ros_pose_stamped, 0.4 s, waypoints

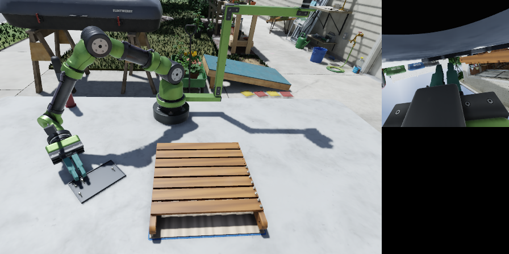R 388 -281 33, 71 56 -42, -62 78 0, 11. Camera 838 10 551, -80 8 -60, 7 100 5
pose: {position: {x: 0.3879, y: -0.2809, z: 0.0334}, orientation: {x: -0.276, y: 0.796, z: 0.178, w: 0.508}}
gripper: {position: 0.0110}

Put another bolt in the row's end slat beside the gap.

pose: {position: {x: 0.3871, y: -0.2804, z: 0.0224}, orientation: {x: -0.276, y: 0.796, z: 0.178, w: 0.508}}
